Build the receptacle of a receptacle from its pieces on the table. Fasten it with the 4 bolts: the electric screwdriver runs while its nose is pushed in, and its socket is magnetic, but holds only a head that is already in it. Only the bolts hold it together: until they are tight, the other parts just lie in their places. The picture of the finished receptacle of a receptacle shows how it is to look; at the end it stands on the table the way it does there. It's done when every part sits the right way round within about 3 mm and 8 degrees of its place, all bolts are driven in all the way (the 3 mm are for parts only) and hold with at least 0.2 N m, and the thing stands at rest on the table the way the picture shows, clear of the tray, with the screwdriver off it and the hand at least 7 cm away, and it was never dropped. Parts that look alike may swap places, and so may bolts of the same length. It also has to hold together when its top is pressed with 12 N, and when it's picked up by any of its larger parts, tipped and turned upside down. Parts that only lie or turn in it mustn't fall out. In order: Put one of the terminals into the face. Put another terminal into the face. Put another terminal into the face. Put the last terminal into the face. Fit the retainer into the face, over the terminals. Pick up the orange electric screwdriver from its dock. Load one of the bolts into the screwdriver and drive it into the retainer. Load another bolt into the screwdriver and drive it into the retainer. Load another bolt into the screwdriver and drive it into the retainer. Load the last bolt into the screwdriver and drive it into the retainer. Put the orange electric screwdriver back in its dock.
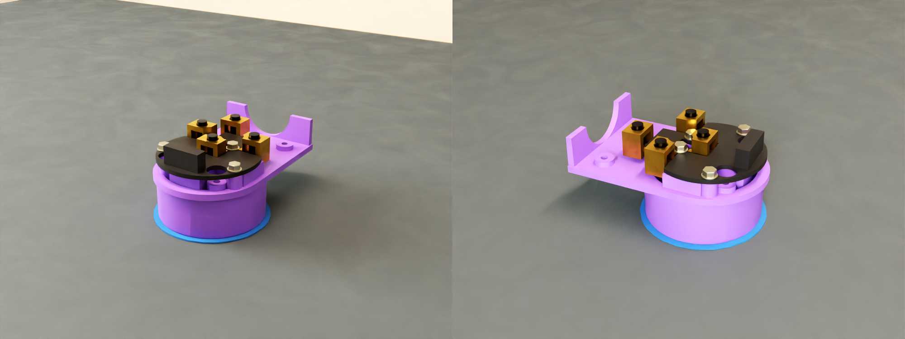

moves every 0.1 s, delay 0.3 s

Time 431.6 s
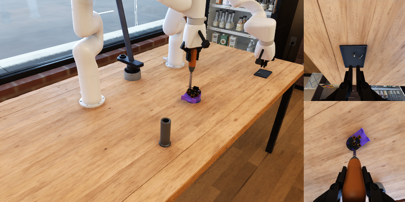C531 R547605532501600500409501459035e443520521 L666641598524593527424501565008e572528620

R498503502
R500499500500500500500
R500499500501500500500
hold
hold
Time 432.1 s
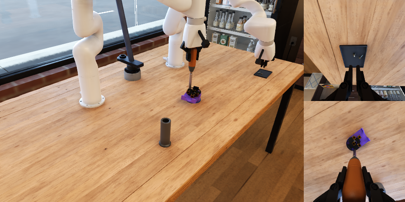C531 R547605532501600500409501459035e443520521 L666641598524593527424501565008e572528620

hold
hold
hold
hold
hold
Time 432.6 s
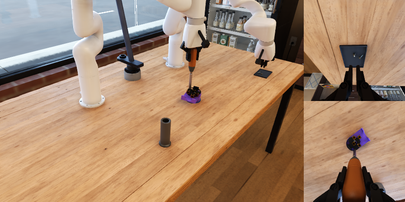C531 R547605532501600500409501459035e442520521 L666641598524593527424501565008e572528620

hold
hold
hold
hold
hold
